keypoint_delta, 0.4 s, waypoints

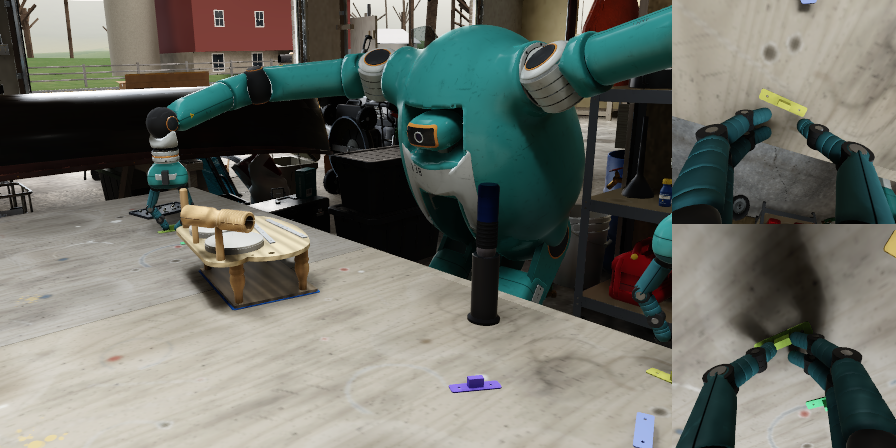R -394 364 1370, 0 100 0, 99 0 13, 12, tips 0 -16 146, 12 14 147, -12 12 147. L 402 323 649, 0 100 0, -82 0 57, 28, tips 0 23 145, 12 -22 147, -12 -22 147. Base. Camera 383, -1 26 96, 100 3 0

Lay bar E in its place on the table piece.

R500501500512500502487500499t500504498i500495498m500494498 L500500500496500502503500497t500500500i500500499m500500499
